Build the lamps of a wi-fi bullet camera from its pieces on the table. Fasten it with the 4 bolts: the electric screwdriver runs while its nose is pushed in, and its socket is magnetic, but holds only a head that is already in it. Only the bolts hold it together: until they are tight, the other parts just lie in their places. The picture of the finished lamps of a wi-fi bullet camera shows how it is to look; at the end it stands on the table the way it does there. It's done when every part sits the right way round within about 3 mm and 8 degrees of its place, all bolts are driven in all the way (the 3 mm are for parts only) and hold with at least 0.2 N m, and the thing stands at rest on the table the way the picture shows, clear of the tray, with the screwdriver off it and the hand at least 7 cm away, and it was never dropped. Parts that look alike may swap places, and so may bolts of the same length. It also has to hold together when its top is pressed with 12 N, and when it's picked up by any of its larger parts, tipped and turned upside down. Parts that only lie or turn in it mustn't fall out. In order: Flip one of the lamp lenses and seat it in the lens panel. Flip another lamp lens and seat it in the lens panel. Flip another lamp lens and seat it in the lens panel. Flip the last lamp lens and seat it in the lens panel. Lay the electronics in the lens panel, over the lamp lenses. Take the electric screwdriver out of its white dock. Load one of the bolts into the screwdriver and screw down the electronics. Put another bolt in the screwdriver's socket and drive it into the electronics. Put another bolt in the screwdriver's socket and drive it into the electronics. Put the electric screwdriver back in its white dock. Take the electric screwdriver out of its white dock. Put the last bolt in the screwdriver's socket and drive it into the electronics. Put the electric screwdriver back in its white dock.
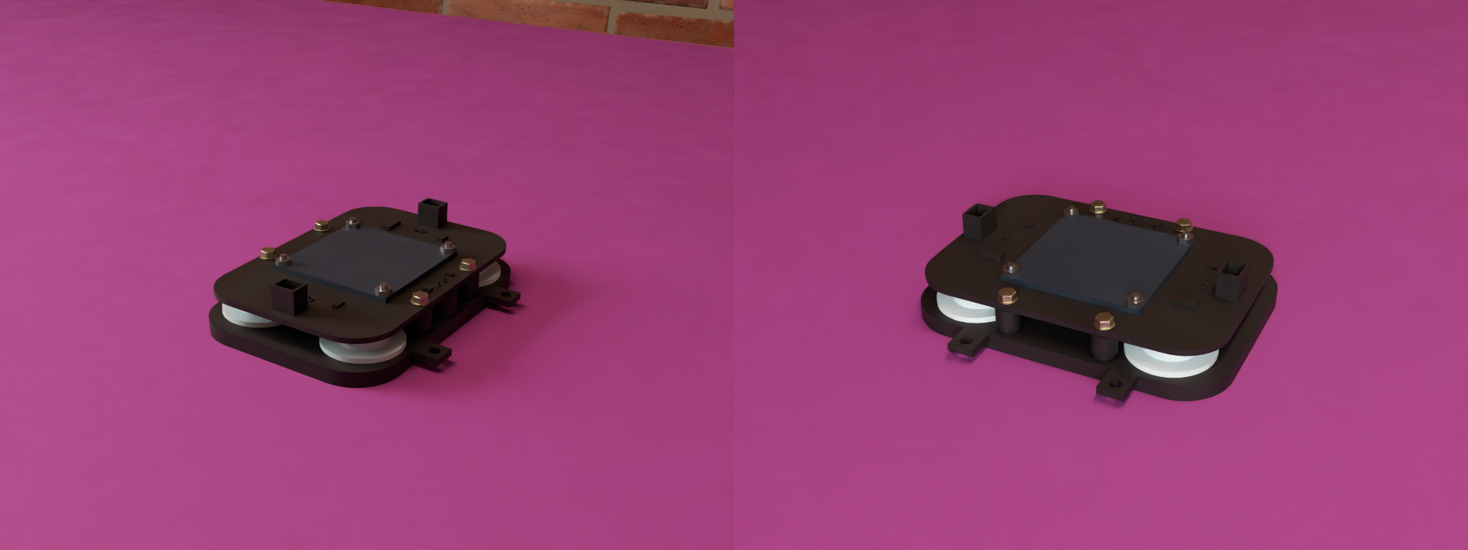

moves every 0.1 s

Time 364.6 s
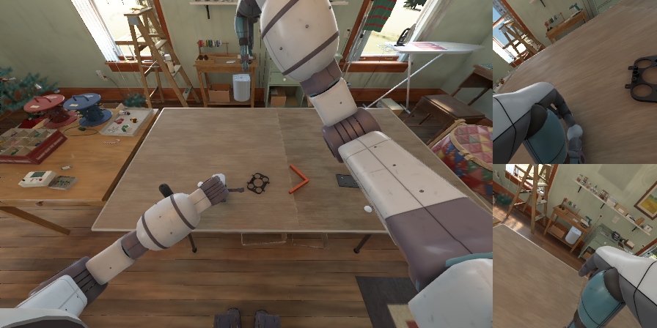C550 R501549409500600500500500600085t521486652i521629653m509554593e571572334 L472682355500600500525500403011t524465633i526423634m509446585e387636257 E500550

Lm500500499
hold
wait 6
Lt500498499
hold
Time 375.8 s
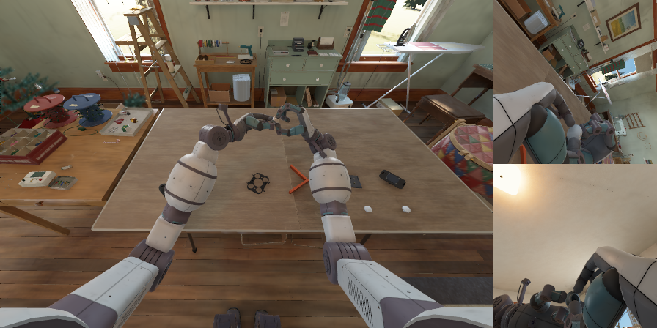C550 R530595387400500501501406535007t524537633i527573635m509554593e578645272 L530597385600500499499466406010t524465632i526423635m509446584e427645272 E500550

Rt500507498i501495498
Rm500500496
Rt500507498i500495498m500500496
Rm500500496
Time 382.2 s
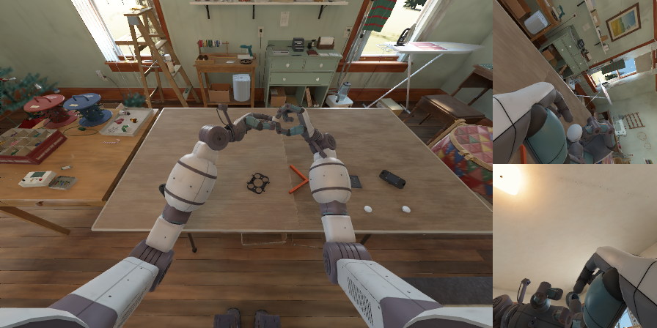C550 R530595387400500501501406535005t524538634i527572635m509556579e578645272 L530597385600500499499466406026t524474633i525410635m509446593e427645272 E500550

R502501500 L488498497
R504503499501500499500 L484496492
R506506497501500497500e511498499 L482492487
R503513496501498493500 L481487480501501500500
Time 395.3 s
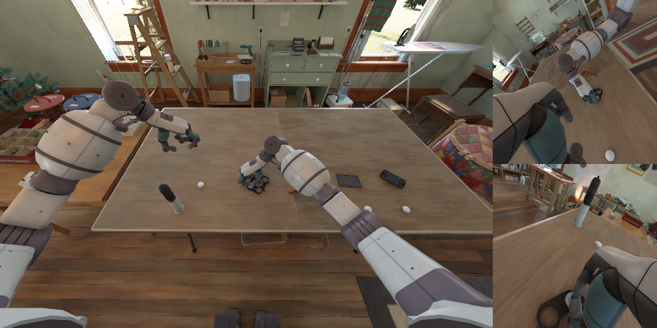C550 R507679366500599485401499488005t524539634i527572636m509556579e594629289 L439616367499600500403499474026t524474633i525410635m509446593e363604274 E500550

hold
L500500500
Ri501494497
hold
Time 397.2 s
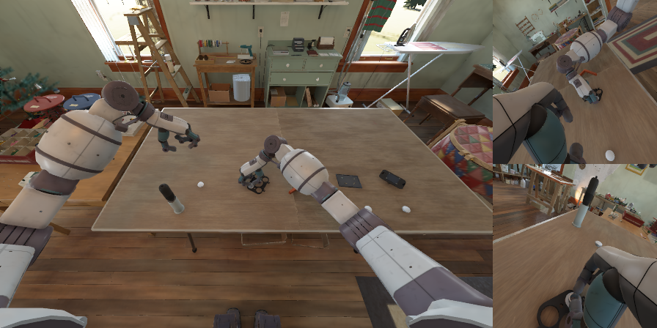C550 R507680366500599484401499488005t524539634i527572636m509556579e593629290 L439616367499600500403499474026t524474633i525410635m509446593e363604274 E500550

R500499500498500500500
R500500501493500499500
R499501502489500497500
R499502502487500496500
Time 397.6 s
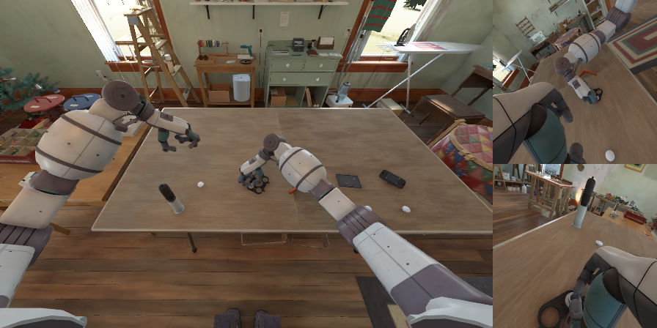C550 R507680366502597475401499488005t524539634i527572636m509556579e590628293 L439616367499600500403499474026t524474633i525410635m509446593e363604274 E500550

R499503501489500497500
hold
R500503500498500499500
hold
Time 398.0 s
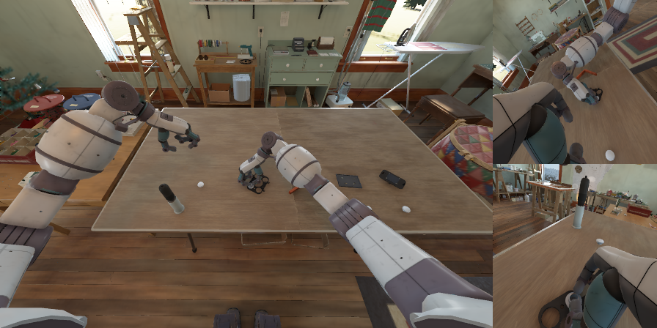C550 R507680366505594465401501488005t524539634i527571635m509556579e586626297 L439616367499600500403499474026t524474633i525410635m509446593e363604274 E500550

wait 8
Ri501495497
hold
hold
hold
hold
R500501499
R500500499
hold
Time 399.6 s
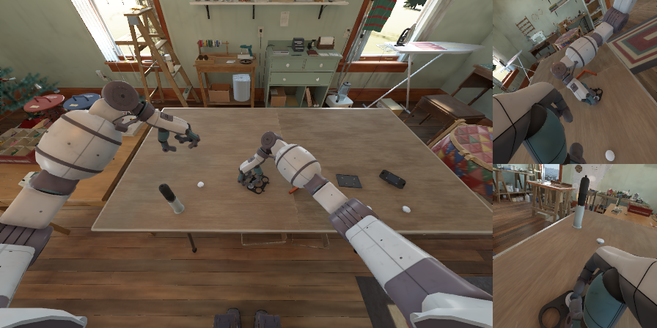C550 R507680366505593465401501488005t524539633i527572635m509556579e586626297 L439616367499600500403499474026t524474633i525410635m509446593e363604274 E500550

R500499500498500499500
R500500501494500497500
R499502501492500497500
R500503501
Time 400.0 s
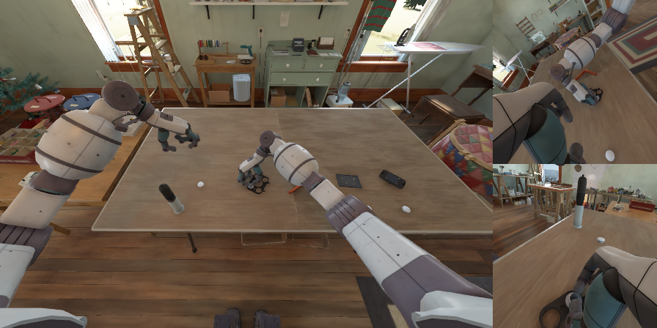C550 R507680366508591458401503488005t524539634i527571635m509556579e583625299 L439616367499600500403499474026t524474633i525410635m509446593e363604274 E500550

R501502500498500499500
R501501500
hold
hold
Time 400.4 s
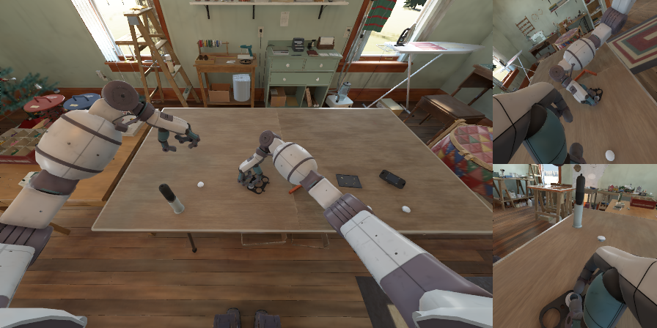C550 R507681366508590457401504488005t524539633i527572635m509556579e582625300 L439616367499600500403499474026t524474633i525410635m509446593e363604274 E500550

hold
hold
hold
hold
Ri501495498
hold
hold
L500500500
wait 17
Rt501506497
hold
hold
hold
hold
hold
hold
hold
hold
hold
hold
hold
hold
hold
hold
hold
hold
Rt501505498i501496499
Rt500502499i500498499
Rt500499500i499500500
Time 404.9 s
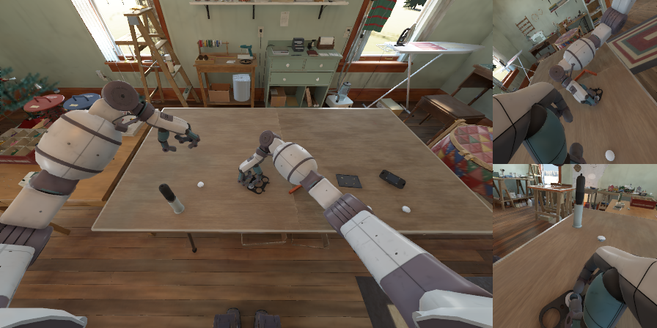C550 R507681366508590457401504488005t524539633i527572635m509556579e582625300 L439616367499600500403499474026t524474633i525410635m509446593e363604274 E500550

Ri500501500
Rt500499500
R500500500t500498500i500502500
Rt500497500i499503500
Rt500494500i499508500m500499503
Rt500494501i499510500m500498508
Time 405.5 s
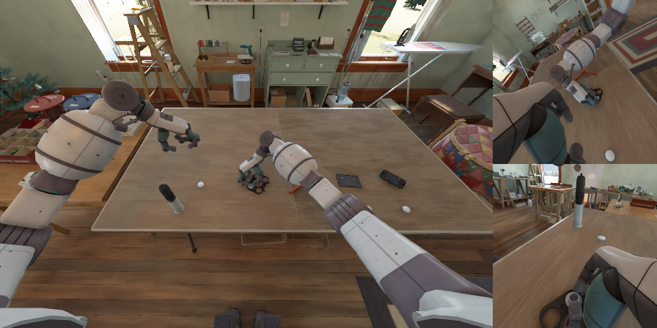C550 R507681365508590457401504488011t524535633i526576635m509556579e582625300 L439616367499600500403499474026t524474633i525410635m509446593e363604274 E500550

Rt500497500m500498509
Rt500500499m500499509
R500499500t500501499m500500506
R500498500t500501500
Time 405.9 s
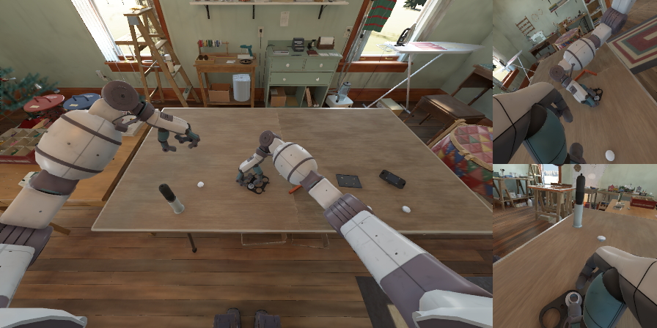C550 R507681365508590457401504488016t524532633i526584635m509554590e582625300 L439616367499600500403499474026t524474633i525410635m509446593e363604274 E500550

R499493500m500501502
R499487500
R500480501
R500476500
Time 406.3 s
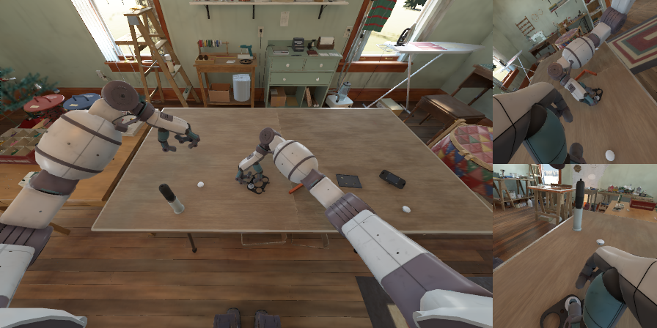C550 R507675366508590457401504488017t524533633i526584635m509555593e583624300 L439616367499600500403499474026t524474633i525410635m509446593e363604274 E500550

R499477500
R499482501
R499489501
R500494500
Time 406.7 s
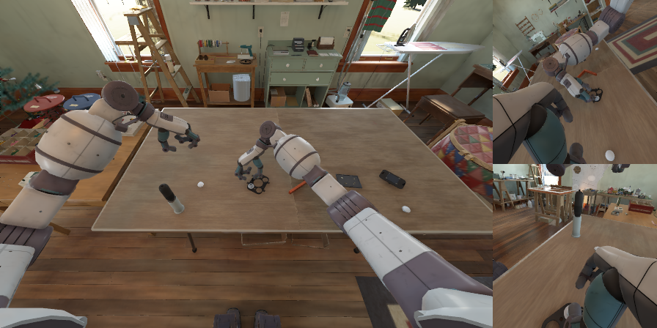C550 R507667366508590457401504488017t524533633i526584635m509555593e585622302 L439616367499600500403499474026t524474633i525410635m509446593e363604274 E500550

hold
hold
hold
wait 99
L501503500500501500500
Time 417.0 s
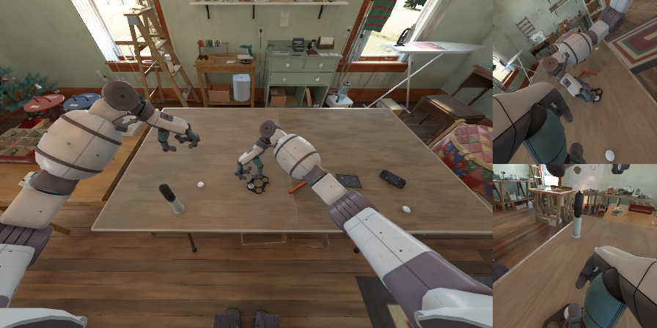C550 R507667366508590457401504488017t524533633i526584635m509555593e585622302 L439616367499600500403499474026t524474633i525410635m509446593e363604274 E500550

L503508501500504500500e501500502
L506516503500506500500e501497504
L508523504500509500500e500494506
L509531504499511500500e500493507
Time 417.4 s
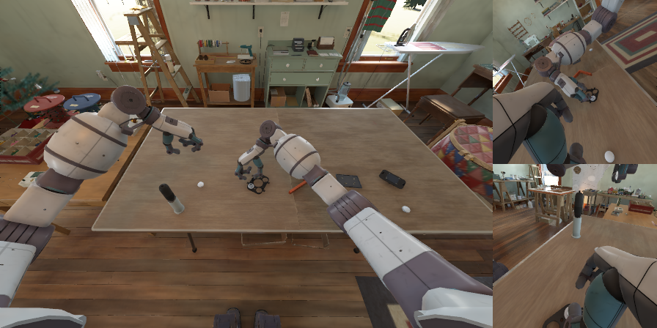C550 R507667366508590457401504488017t524533633i526584635m509555593e585622302 L441622368499600500401499483026t524474633i525410635m509446593e364603276 E500550

L509538503499513499500e499492508
L508542503500514499500e499491508
L505546502500513499500e498490508
L501549501500513499500e498489508
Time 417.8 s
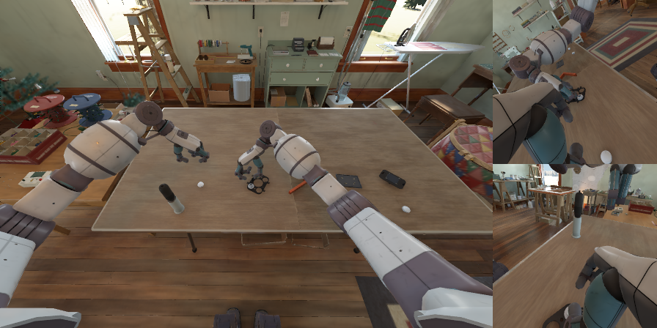C550 R507667366509590457401504488017t524533633i526584635m509555593e585622302 L445640369499600498400499503026t524474633i525410635m509446593e363599280 E500550

L497550499500512499500e498489507
L493547498501511499500e498489506
L490543498501509500500e497490505
L488539497501507500500e498492505
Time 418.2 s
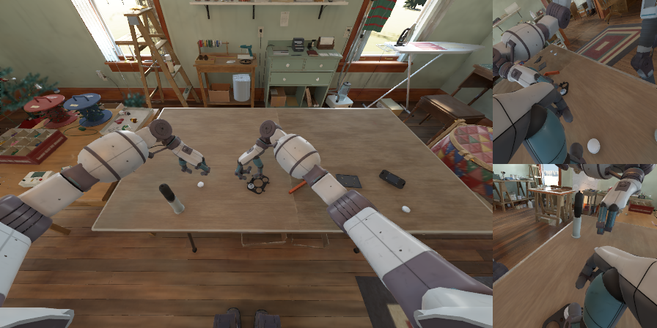C550 R507667366509590457401504488017t524533633i526584635m509555593e585622302 L443659369500600499402500518026t524474633i525410635m509446593e363595283 E500550

L488532497501506501500e498493503
L489523498501504501500e498494502
L493516498501503500500
L496508499
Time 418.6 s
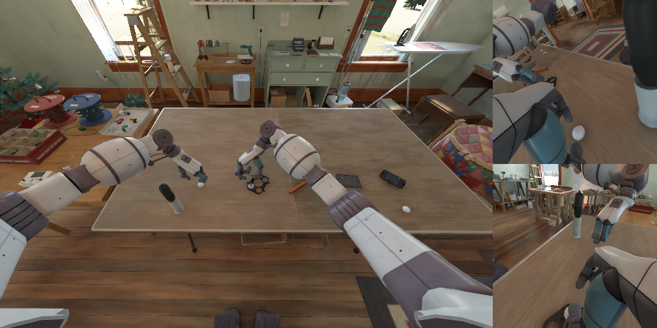C550 R507667366508590457401504488017t524533633i526584635m509555593e585622302 L438672367499600500403499526026t524474633i525410635m509446593e362593284 E500550

Le499497501
hold
hold
hold
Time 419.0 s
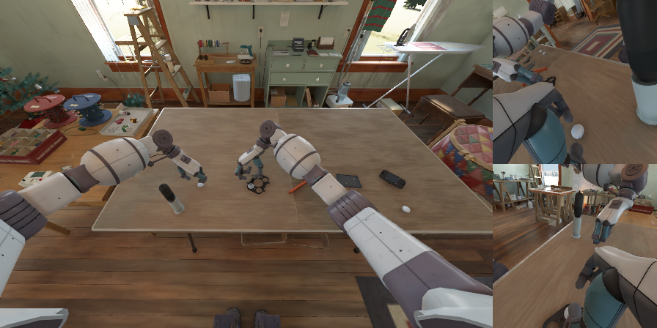C550 R507667366508590457401504488017t524533633i526584635m509555593e585622302 L437672367499600501404499526026t524474633i525410635m509446593e362592284 E500550

hold
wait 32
L501501500
L504504500
L508508500
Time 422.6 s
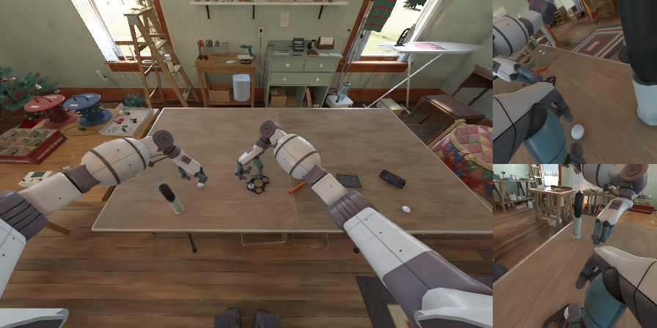C550 R507667366508590457401504488017t524533633i526584635m509555593e585622302 L438673367499600501404499526026t524474633i525410635m509446593e363592284 E500550

L511511500
L512514501
L510514500
L508514499
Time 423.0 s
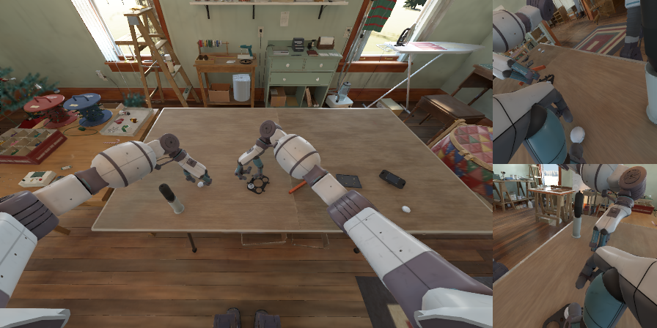C550 R507667366508590457401504488017t524533633i526584635m509555593e585622302 L443679367499600500404499526026t524474633i525410635m509446593e366596286 E500550

L504511499
L501507499
L499504500
hold
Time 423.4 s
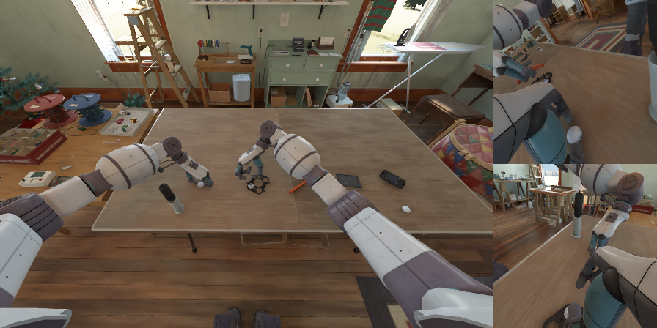C550 R507667366508590457401504488017t524533633i526584635m509555593e585622302 L444682367499600500404499526026t524474633i525410635m509446593e367597286 E500550

hold
Lt500499500
Lt500496500i500504500
Lt500492500i501507500
Lt500490500i501510500
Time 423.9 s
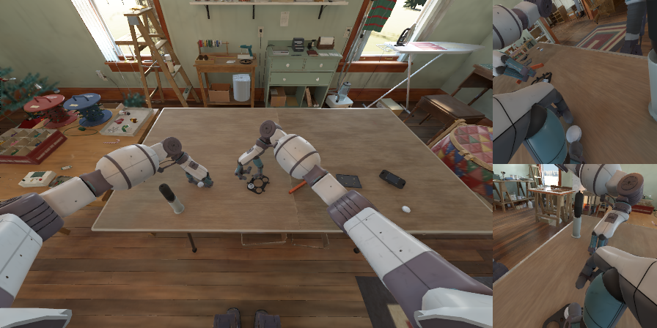C550 R507667366508590457401504488017t524533633i526584635m509555593e585622302 L444682367499600501404499526020t524470633i525414635m509446593e367597286 E500550

Lt500491500i501510500
Lt500493500i500505500
Lt500505499i500500499
Lt500504498i500502498m500500498
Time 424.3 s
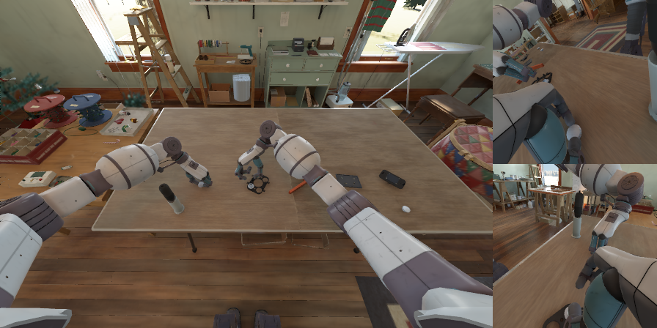C550 R507667366508590457401504488017t524533633i526584635m509555593e585622302 L444682367499600501404499526011t524465634i526420635m509446593e367597286 E500550

Lm500500496
Lt500499499i500504499
Lm500500496
Li500502500m500500496
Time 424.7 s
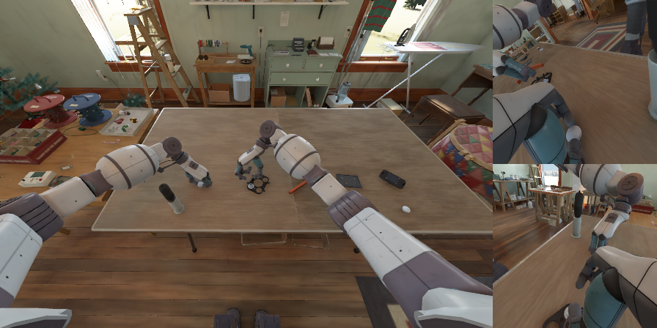C550 R507667366508590457401504488017t524533633i526584635m509555593e585622302 L444682367499600501404499526013t524467632i526422634m509446588e367597286 E500550

Lt500498500i500502500
Li500503500m500500498
hold
Lt500498500
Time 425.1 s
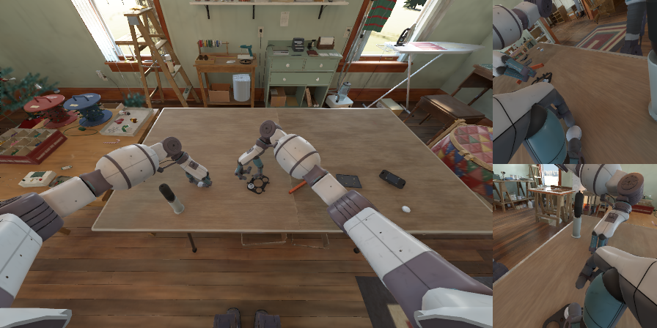C550 R507667366508590457401504488017t524533633i526584635m509555593e585622302 L444682367499600501404499526012t524466633i526422635m509446585e367597286 E500550

hold
hold
hold
hold
hold
hold
L501502500
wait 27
L501501500
R501499500500501501500
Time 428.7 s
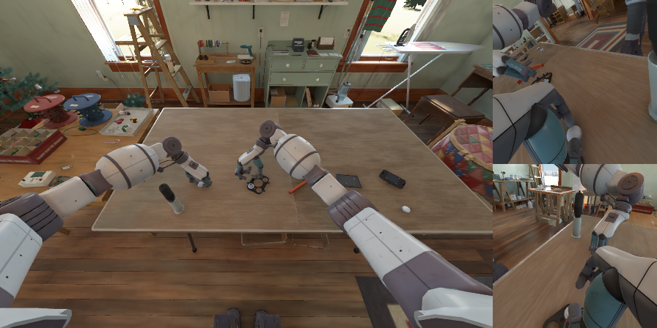C550 R507667366508590457401504488017t524533633i526584635m509555593e585622302 L444682367499600501404499526011t524466633i526422635m509446585e367597286 E500550

R504493500499503503500 L501496501
R508487500499505506500 L500490501
R511479499498507509500 L500482501t500497499i501505499
R512472497497509512500e521505485 L501477499499499499500
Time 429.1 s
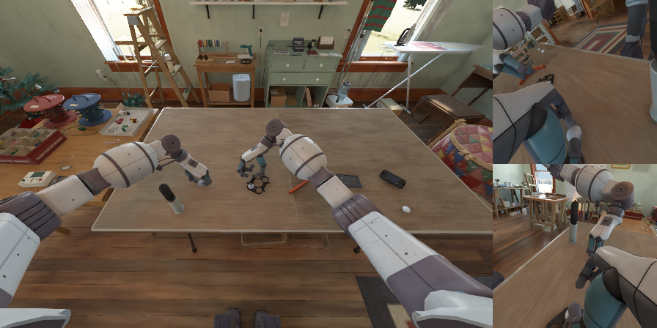C550 R509661365498589455400495495017t524533633i526584635m509555593e589624298 L444678367499600501404499526011t524466634i526423635m509446585e366596285 E500550

R514467497496510514500 L505472495498496497500i501505498
R514466497496511514500 L510468490498494495500e487489492
R515466497496512515500 L517466487497492493500
R516467495496511515500 L522464485496490491500
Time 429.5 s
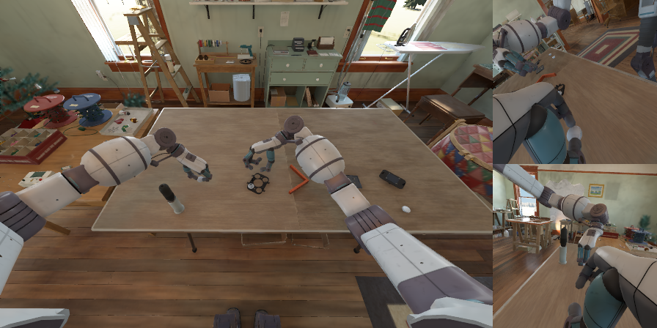C550 R514646364473584454404475511017t524533633i526584635m509555593e598627290 L448664364506600498402506518011t524466634i527423635m509446585e361592283 E500550

R516468495495511515500 L526464482496488489500
R515467496495511515500 L528463481496488489500e486494483
R514467497496511515500 L528464480496488488500
R513468496496511515500 L527466479496488488500
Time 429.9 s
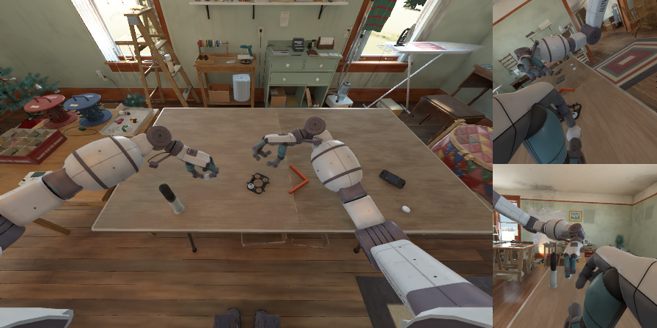C550 R519631363448573456414457528017t524533633i526584635m509555593e603631280 L461648356521598495402521500011t524466634i527423635m509446585e355589276 E500550

R512469496495511515500 L525469477496488488500
R513467496495512515500 L525468479496488488500
R513467496496512515500 L524467480496488488500t500497498e487492483
R513469495496511516500 L525465480496488489500
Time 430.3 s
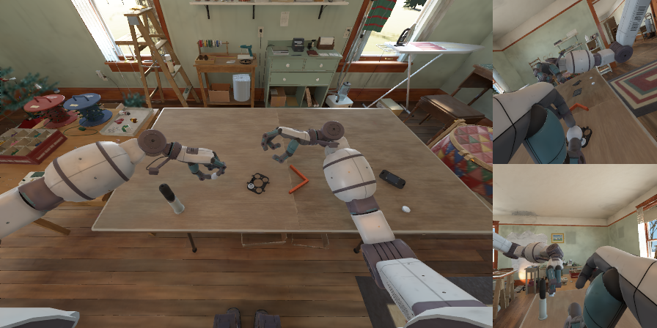C550 R524616361427558463431442544017t524533633i526584635m509555593e605637270 L472634347537593495409536481011t524466634i527423635m509446585e350587268 E500550

R513469495496511516500 L525464480496488489500
R514467496496511515500 L525464480496488488500
R514466496496511515500 L524466482495488489500
R512466495496511516500 L523470486493488490500
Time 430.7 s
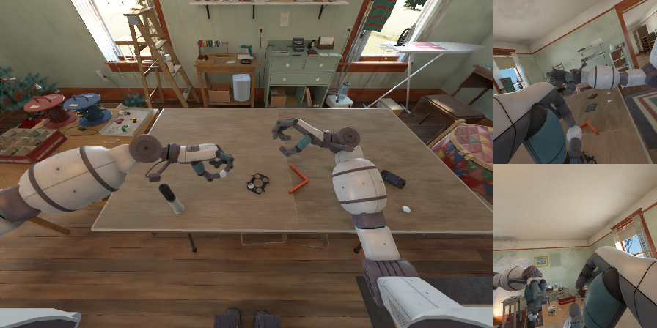C550 R530601360412539474453432557017t524533633i526584635m509555593e603642259 L483618339552586497420547463010t524465634i526423635m509446585e346583263 E500550

R511468495496511516500 L521477493491489491500
R511470495496511515500 L518482500488491492500e502496507
R511470495496511515500 L515486506486492493500
R511469496496511515500 L513489510485491493500
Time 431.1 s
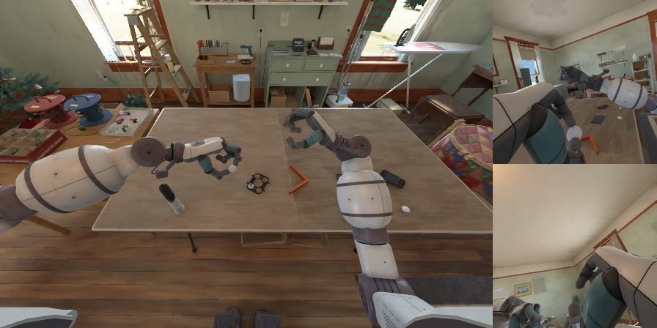C550 R534587358402517487479428566016t524533633i526584635m509555593e598648250 L492609338562578491432547444010t524465634i526423635m509446585e346581266 E500550

R509474497497510513500 L512491510484491494500
R507477498498508511500 L511488510485492494500
R505485498498506508500 L511488510485492494500
R503493499 L512490508485492494500
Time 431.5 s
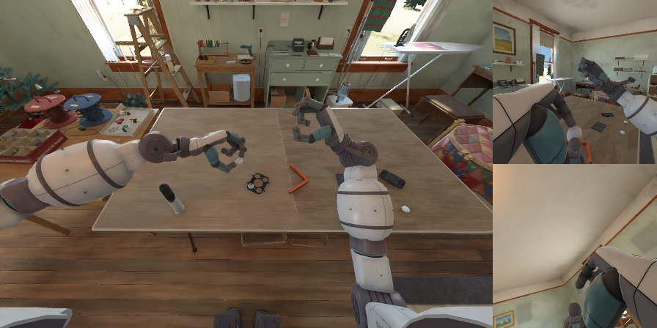C550 R538576358400502499498429571016t524533633i526584635m509555593e592651244 L497604342570569482444537426010t524465634i526423635m509446585e349582271 E500550

R501498500500501502500 L512489508485491494500e504497512
L513489508484491495500
L513489508484492495500
L512487508485492494500
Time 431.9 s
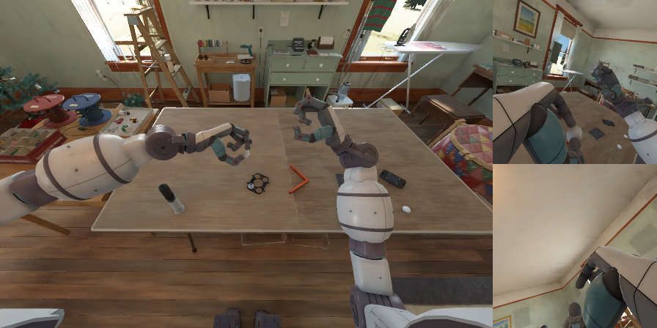C550 R538575357400500500500429571016t524533633i526584635m509555593e591652243 L503598344578558476456522413010t524465634i526423635m509446585e351581276 E500550

L511489508485491494500
L512488508485491494500
L513488508485492494500
R500500500 L513489509484492494500
